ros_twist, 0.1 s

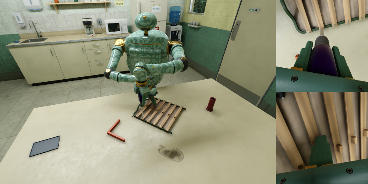R 426 144 37, 16 47 -87, 28 82 50, 0. L 591 84 176, 0 1 -100, 72 69 1, 36. Base. Camera 1240 258 692, -80 -24 -55, -27 96 -3

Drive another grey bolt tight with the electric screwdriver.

right_twist: {linear: {x: 0.000, y: 0.000, z: 0.000}, angular: {x: 0.00, y: 0.00, z: 0.00}}
right_gripper: {position: 0.000}
left_twist: {linear: {x: -0.001, y: 0.005, z: -0.017}, angular: {x: 0.00, y: 0.00, z: 0.00}}
left_gripper: {position: 0.026}
cmd_vel: {linear: {x: 0.000, y: 0.000}, angular: {z: 0.00}}
